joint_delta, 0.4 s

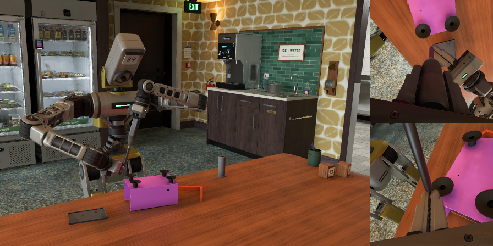R joints 80 50 -100 92 -33 73 -92, 363 -113 923, -49 72 -49, 86 49 -14, 2. L joints 94 16 -72 106 -83 89 146, 354 -54 1075, 2 -31 -95, 81 -55 20, 32. Torso joints 405. Base. Camera 1692 -629 1411, -83 52 -20, 53 85 2

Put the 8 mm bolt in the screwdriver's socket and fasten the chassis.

R500501501500502501499498 L497496496496496498498490
